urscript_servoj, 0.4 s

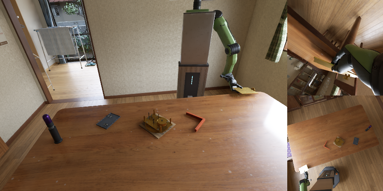R joints -51 21 76 -93 -15, -268 -395 789, -88 -36 31, -30 -10 -95, 0, tips 15 41 125, 25 53 126, 7 56 125, -10 43 56. Torso joints 774. Base. Camera -1529 186 1440, 84 18 -51, 18 -98 -6
servoj([-0.8886, 0.3716, 1.3200, -1.6314, -0.2628])
rq_move(255)
set_thumb([0.015, 0.041, 0.125])
set_index([0.025, 0.053, 0.126])
set_middle([0.007, 0.056, 0.125])
set_ring([-0.010, 0.043, 0.056])
set_torso([0.774])
set_base([0.000, 0.000, 0.0000])

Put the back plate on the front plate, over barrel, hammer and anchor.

servoj([-0.9339, 0.3855, 1.3975, -1.6917, -0.2526])
set_thumb([0.017, 0.056, 0.119])
set_index([0.022, 0.045, 0.123])
set_middle([0.006, 0.048, 0.121])
set_ring([-0.010, 0.044, 0.056])
set_base([0.000, 0.000, 0.0003])
